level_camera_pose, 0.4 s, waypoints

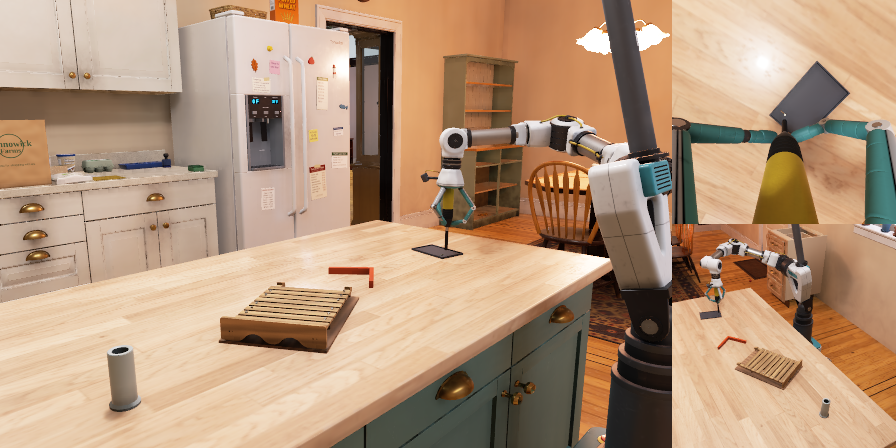R 353 362 1638, -4 100 -1, 71 4 70, 20, tips 0 -15 166, 14 9 166, -14 9 166. Base. Camera 446, 0 20 98, 100 1 0
R588590659496600499571504570020t500500500i500500500m500500500 B500500500

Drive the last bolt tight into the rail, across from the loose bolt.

R593586663464591479568541560005t500516489i471485476m525489482
